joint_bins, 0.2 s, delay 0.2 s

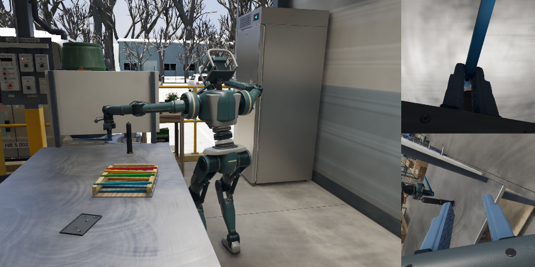R joints 110 54 -86 112 -67 46 42, 470 -66 1166, 36 77 -53, 44 -64 -63, 38. L joints 76 75 -81 49 -89 85 37, 399 675 873, -1 -1 -100, 90 -44 0, 11. Torso joints 358. Base. Camera -1704 984 1387, 88 -43 -22, -44 -90 1

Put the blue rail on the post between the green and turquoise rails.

128 129 128 128 128 128 127 88 128 128 128 129 128 128 129 1 128 113 134 140
